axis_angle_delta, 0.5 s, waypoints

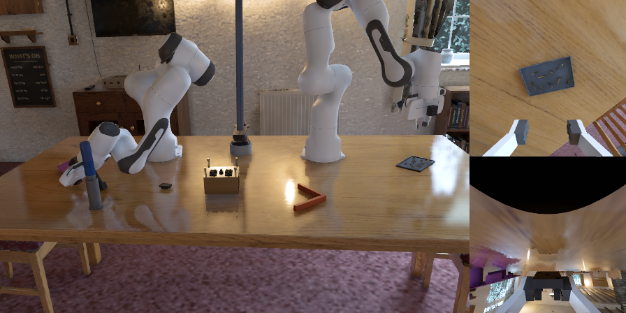R 400 -586 29, -14 -65 -75, 98 -21 0, 28. L 143 719 166, 0 0 -100, -59 81 0, 46. Camera 1678 178 585, -93 -12 -34, -11 99 -4

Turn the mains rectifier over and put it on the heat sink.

right position: 0.1 0.2 -1.0; rotation: -0.97 0.25 0.05 7.1; gripper: 0.0
left position: 0.0 0.0 0.0; rotation: -0.97 -0.25 -0.05 0.1
